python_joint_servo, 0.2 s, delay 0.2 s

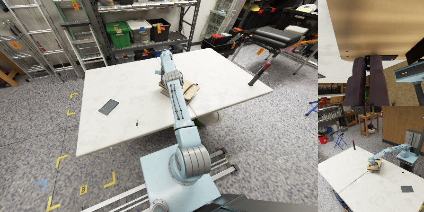R joints 10 73 -17 30 -24 133 151, 690 -120 114, -37 29 -88, -62 -78 1, 7. Torso joints 478. Base. Camera 11 159 699, 59 -21 -78, -34 -94 0
arm.servo_j([0.179, 1.276, -0.292, 0.516, -0.411, 2.320, 2.643])
arm.gripper.move(0.007)
torso.move(0.478)
base.move(0.000, 0.000, 0.000)

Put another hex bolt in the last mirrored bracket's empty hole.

arm.servo_j([0.178, 1.278, -0.292, 0.521, -0.404, 2.309, 2.648])
arm.gripper.move(0.008)
